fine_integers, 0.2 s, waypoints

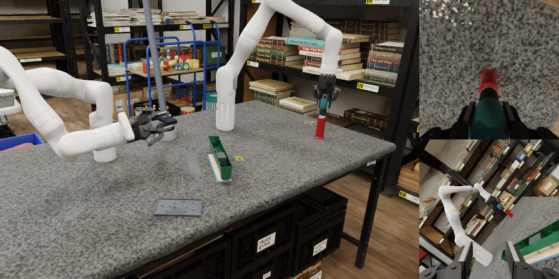R 425 -240 250, 1 100 8, 61 5 -79, 45. L 442 624 177, 0 0 -100, 96 29 0, 37. Camera 1412 -773 628, -75 55 -37, 59 81 1
42493,-23965,24976,-14396,-4820,-5411,4451,44224,62438,17727,-18678,-25221,10,3678

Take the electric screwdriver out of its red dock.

42604,-23986,24880,-14372,-4993,-5429,4751,44220,62441,17827,-18687,-25218,-20,2698
